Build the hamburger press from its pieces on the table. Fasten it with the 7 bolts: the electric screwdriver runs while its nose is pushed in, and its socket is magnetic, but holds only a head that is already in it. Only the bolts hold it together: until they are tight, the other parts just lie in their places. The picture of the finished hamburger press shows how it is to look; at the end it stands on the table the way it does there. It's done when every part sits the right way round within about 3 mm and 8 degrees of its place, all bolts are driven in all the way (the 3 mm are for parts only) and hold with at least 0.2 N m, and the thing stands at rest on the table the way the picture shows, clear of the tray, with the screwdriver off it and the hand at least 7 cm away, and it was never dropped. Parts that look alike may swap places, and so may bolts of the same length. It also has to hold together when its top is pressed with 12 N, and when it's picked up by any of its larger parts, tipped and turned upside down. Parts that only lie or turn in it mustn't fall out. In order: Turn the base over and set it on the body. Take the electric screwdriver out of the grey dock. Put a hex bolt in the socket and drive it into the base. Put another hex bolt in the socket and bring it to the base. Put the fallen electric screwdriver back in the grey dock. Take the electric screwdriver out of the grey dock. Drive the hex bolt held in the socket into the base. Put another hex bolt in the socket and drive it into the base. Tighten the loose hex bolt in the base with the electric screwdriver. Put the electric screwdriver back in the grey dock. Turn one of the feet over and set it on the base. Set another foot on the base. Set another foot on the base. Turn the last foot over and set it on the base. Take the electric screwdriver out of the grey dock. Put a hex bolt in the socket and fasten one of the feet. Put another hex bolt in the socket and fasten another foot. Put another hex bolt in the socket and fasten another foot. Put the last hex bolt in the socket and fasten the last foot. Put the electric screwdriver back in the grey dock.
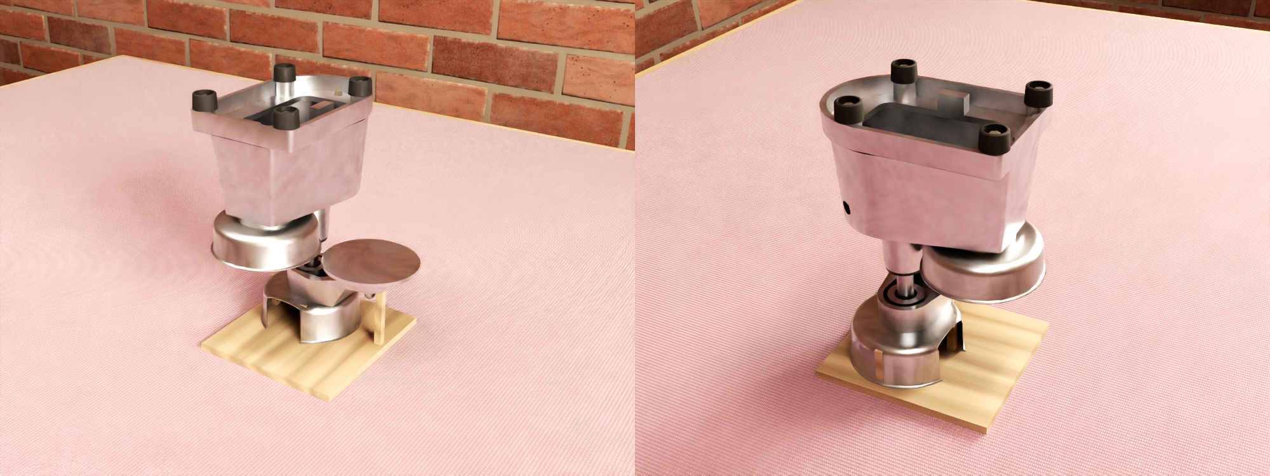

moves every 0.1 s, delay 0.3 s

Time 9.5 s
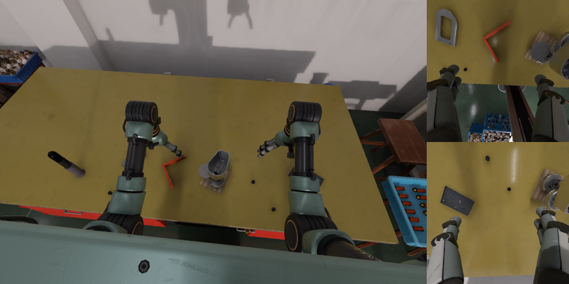C558 R564664338499600500401499511126t500425646i512574647m488574647e556626261 L449662341499600499599501489126t500575645i512426647m488426647e441629264

R500499499 L500499499
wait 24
R500499498
R500500494
R499501488
R498501478
R498502470
R497503463
R497503460
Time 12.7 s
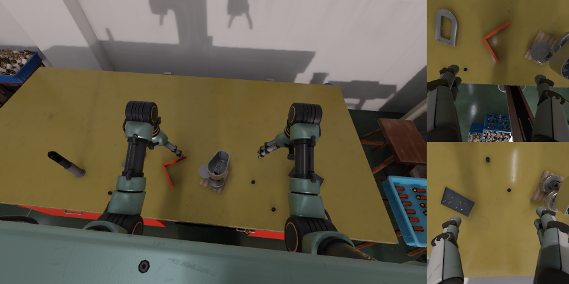C558 R564665335499600500401499510126t500425646i512574647m488574647e555627257 L449662341499600499599501489126t500575645i512426647m488426647e441629264

R496503458
R496504459
R497504463
R498503469
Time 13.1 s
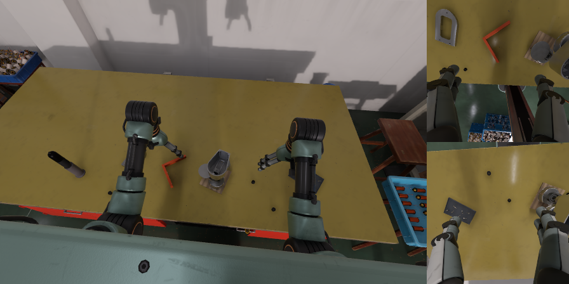C558 R563666320499600500401499511126t500425646i512574647m488574647e552631243 L449662341499600499599501489126t500575645i512426647m488426647e441629264

R498501477
R498501484
R499500492
hold
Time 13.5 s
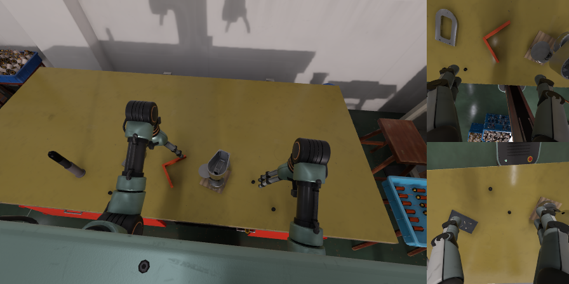C558 R561667307499600500401499511126t500425646i512574647m488574647e549632230 L449662341499600499599501489126t500575645i512426647m488426647e441629265

hold
hold
hold
B500503500
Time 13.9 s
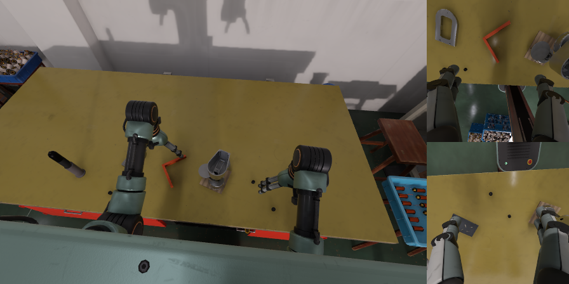C558 R561668304499600500401499510126t500425646i512574647m488574647e548632228 L449662341499600499599501489126t500575645i512426647m488426647e441629265

B500512500
B500525500
B499540500
B499551500
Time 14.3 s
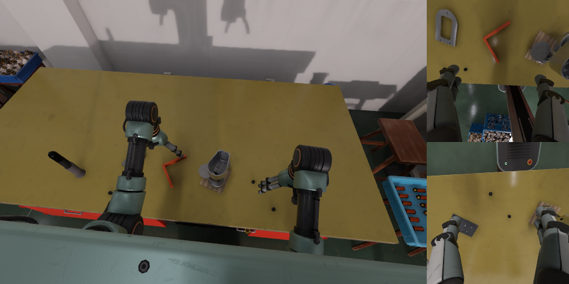C558 R560668304499600500401499510126t500425646i512574647m488574647e547632229 L449662341499600499599501489126t500575645i512426647m488426647e440629265

B499560500
B499564500
B499564500
B499561500
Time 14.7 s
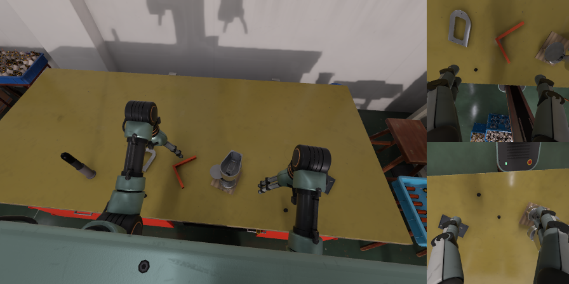C558 R560668304499600500401499510126t500425646i512574647m488574647e547631229 L448662341499600499599501489126t500575645i512426647m488426647e440629265

B499553500
B499543500
B500530500
B500517500
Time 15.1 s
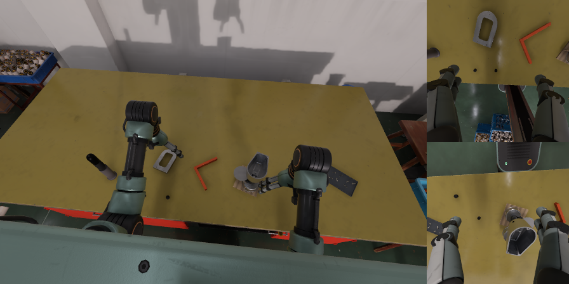C558 R562668304499600500401499511126t500425646i512574647m488574647e550632228 L450662341499600499599501489126t500575645i512426647m488426647e442629264

hold
hold
hold
hold
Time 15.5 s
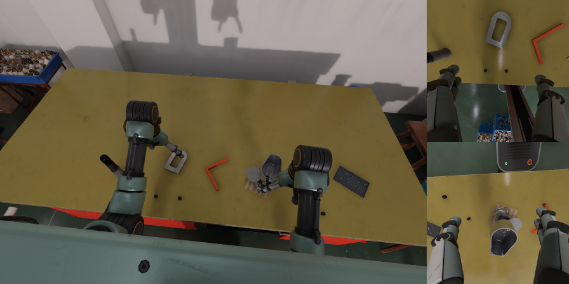C558 R562667304500600500401500511126t500425646i512574647m488574647e551632228 L450662341499600499599500489126t500575645i512426647m488426647e444629264

hold
hold
hold
hold
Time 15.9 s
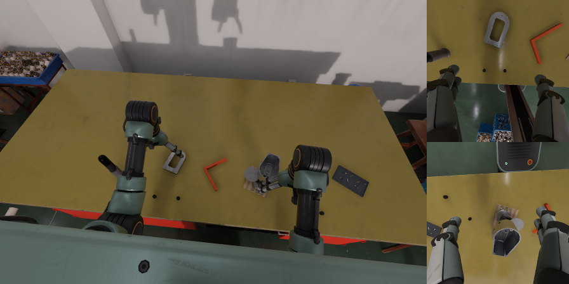C558 R561668304499600500401499510126t500425646i512574647m488574647e548632228 L449662341499600499599501489126t500575645i512426647m488426647e441629265

hold
hold
hold
hold
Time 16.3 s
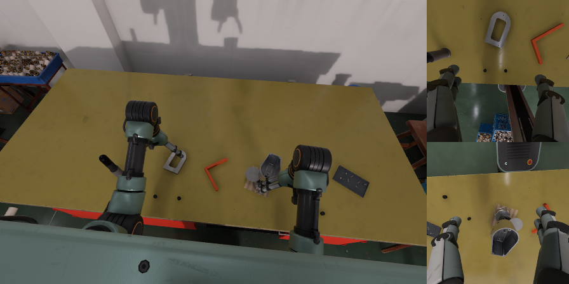C558 R561668304499600500401499510126t500425646i512574647m488574647e548632228 L449662341499600499599501489126t500575645i512426647m488426647e441629265

hold
R500502499 L500501499
R500508499e500509501 L500508499e500509501
R500517499e500519501 L500517499e500518501
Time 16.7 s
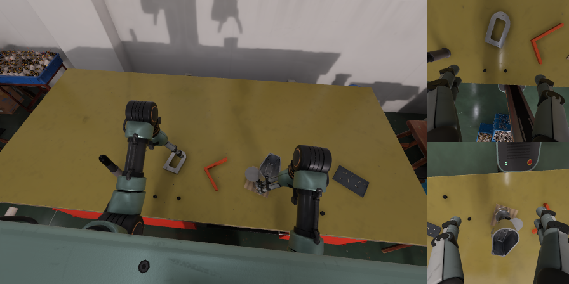C558 R561668304499600500401499510126t500425646i512574647m488574647e549632228 L449662341499600499599501489126t500575645i512426647m488426647e441629265

R500523499e500526501 L500523499e500526501
R500524499e500526501 L500524499e500526501
R500522499e500525501 L500522499e500524501
R500516499e500519501 L500516499e500519501
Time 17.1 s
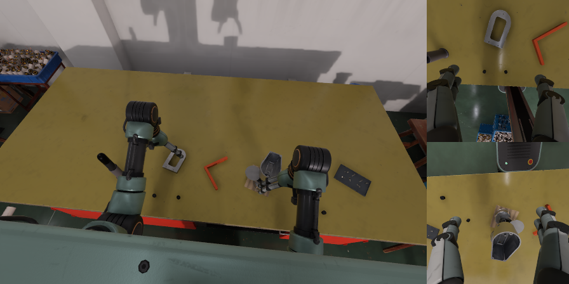C558 R561668304499600500401499510126t500425646i512574647m488574647e548632228 L449662341499600499599501489126t500575645i512426647m488426647e441629265

R500507499 L500506499
hold
hold
hold
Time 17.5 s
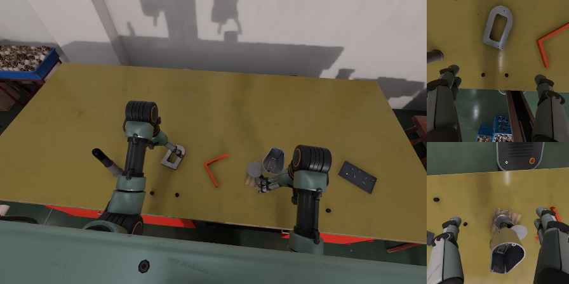C558 R561668304499600500401499510126t500425646i512574647m488574647e548632228 L449662341499600499599501489126t500575645i512426647m488426647e441629265

hold
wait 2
L500501500t500498501i500501501m500501501
L501503502500501500500t500493503i500505502m500505502
L501508505500502500500t500487504i500510503m500510503
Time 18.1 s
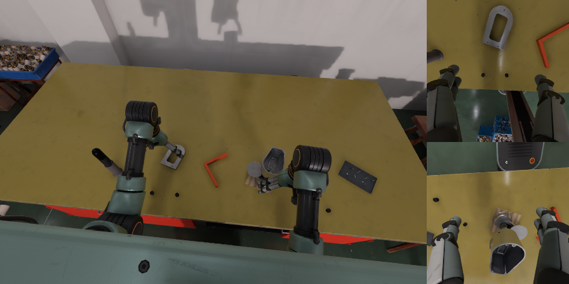C558 R561668304499600500401499510126t500425646i512574647m488574647e548632228 L449662341499600499599501489126t500575645i512426647m488426647e441629265

L501515508500504500500t500479505i500517504m500517504
L501521512500506500500t500481504i500515504m500515504
L501527517500507500500t500481502i500515503m500515503
L501530521501508500500t500485500i500512501m500512501
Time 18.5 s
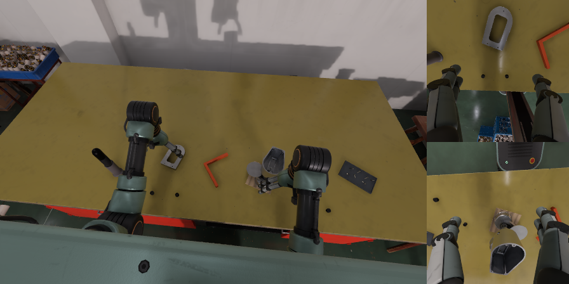C558 R561668304499600500401499510126t500425646i512574647m488574647e548632228 L449665343499600499599501487117t500566649i512432649m488432649e441629266

L502534523501508500500t500489499i500509500m500509500
L502534524501509500500t500492498i500508499m500508499
L501534524501509500500t500496497i500505498m500505498
L500532523501508500500t500525495i500483495m500483495
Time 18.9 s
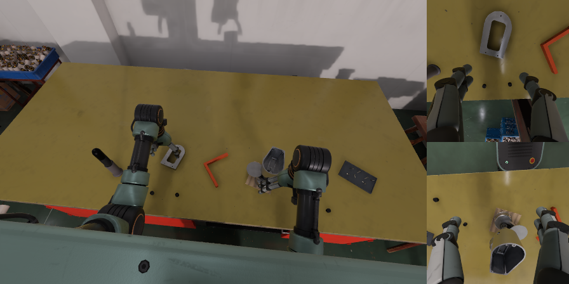C558 R561668304499600500401499510126t500425646i512574647m488574647e548632228 L450676350499600499597501477077t500544651i512450652m488450652e442627272

R500499499 L501528519501507500500
L501523516501506500500
L501516510501504500500
L501509506501503500500
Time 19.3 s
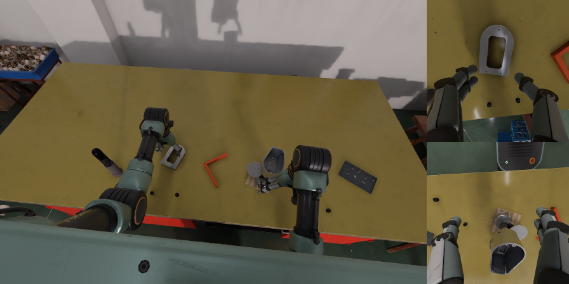C558 R561668304499600500401499510126t500425646i512574647m488574647e548632228 L451691360499600499594501465085t500550649i512448649m488448649e443622282

L501503501
hold
hold
hold
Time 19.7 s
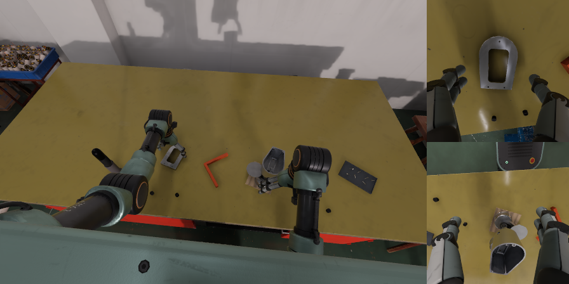C558 R561668304499600500401499510126t500425646i512574647m488574647e548632228 L451697364499600499592501460112t500565646i512436647m488436647e444619287

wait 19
L499499499
L499499499500500499500
hold
hold
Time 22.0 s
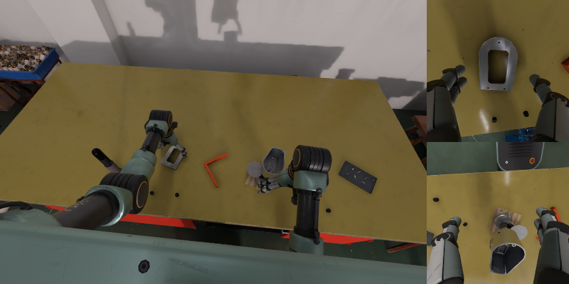C558 R561668304499600500401499510126t500425646i512574647m488574647e548632228 L451697364499600500592501460112t500565646i512436647m488436647e444619287

hold
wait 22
L500499499500499500500
hold
hold
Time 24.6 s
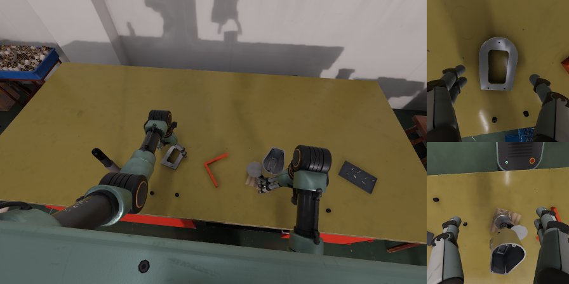C558 R561668304499600500401499510126t500425646i512574647m488574647e548632228 L451697364499600500592500460112t500565646i512436647m488436647e443619287

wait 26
L499499499
hold
hold
hold
hold
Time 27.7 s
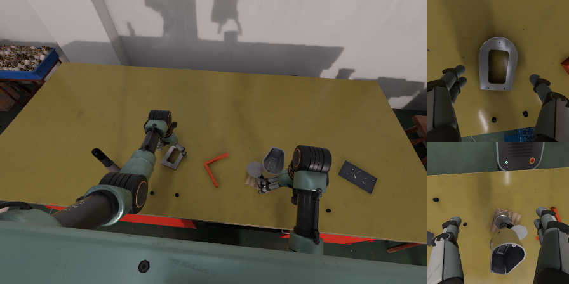C558 R561668304499600500401499510126t500425646i512574647m488574647e548632228 L451697364499600500592500461112t500565646i512436647m488436647e443619287

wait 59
R500500499 L500500499
R500504499e500506501 L500504499e501506500
R500511499e500513501 L500510499e501513500
R500516499e500518502 L500515499e501518500
R500514499e500515502 L500514499e501515501
hold
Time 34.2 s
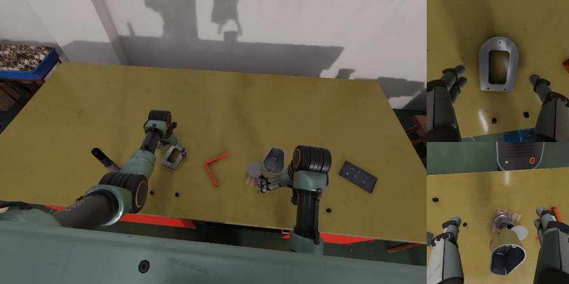C558 R561668304499600500401499510126t500425646i512574647m488574647e548632228 L451697364499600500592500461112t500565646i512436647m488436647e443619287

R500501499
L500498499501501500500
hold
hold
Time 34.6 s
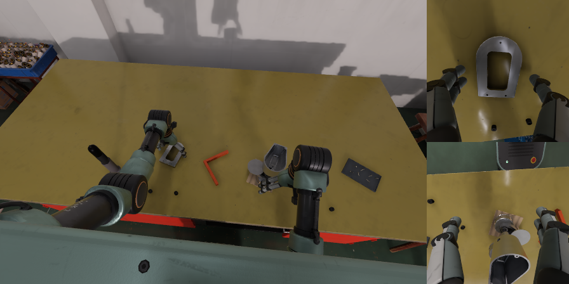C558 R561668304499600500401499510126t500425646i512574647m488574647e548632228 L451697364499600500592500461112t500565646i512436647m488436647e443619286

hold
hold
hold
hold
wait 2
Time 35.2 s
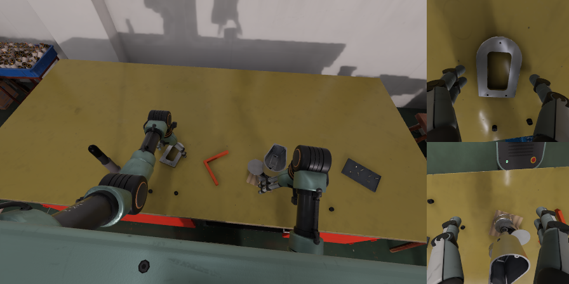C558 R561668304499600500401499510126t500425646i512574647m488574647e548632228 L451697364499600500592501460112t500565646i512436647m488436647e443619286

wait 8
L501500501
L502500503
L504502506500500501500
L505506508
L505509507t500497500i500502500m500502500
L503509504t500493501i500505501m500505501
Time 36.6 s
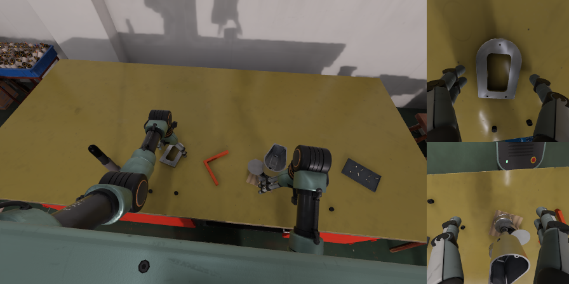C558 R561668304499600500401499510126t500425646i512574647m488574647e548632228 L452698366499600500592501460112t500565646i512436647m488436647e444618289

L501507501500500500500t500486502i500510502m500510502
L500504500t500478501i500516502m500516502
L500502499t500474500i500520501m500520501
Lt500479499i500517500m500517500
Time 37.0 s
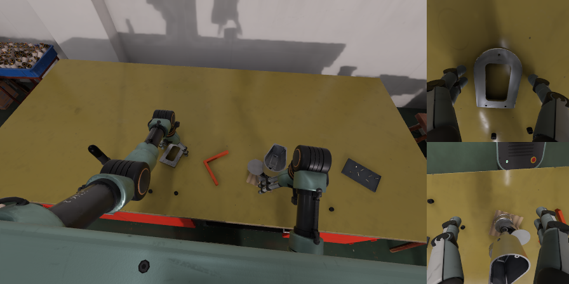C558 R561668304499600500401499510126t500425646i512574647m488574647e548632228 L453702368498600500592501460102t500559647i512440647m488440647e445613294

Lt500489499i500510500m500510500
Lt500496499i500504499m500504499
Lt500498499i500502499m500503499
Lt500501499i500499499m500500499
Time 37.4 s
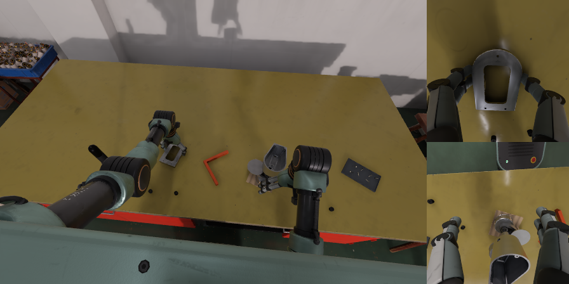C558 R561668304499600500401499510126t500425646i512574647m488574647e548632228 L453703369499600500592501460080t500547647i512450648m488450648e445612295

Lt500503500i500498500m500498500
Lt500500499i500503500m500503500
Lt500498499i500502499m500503499
R500499499 Lt500499499m500502499
Lt500503500i500498500m500498500
Lt500499500i500501500m500501500
Lt500492500i500506500m500506500
Lt500483499i500514500m500514500
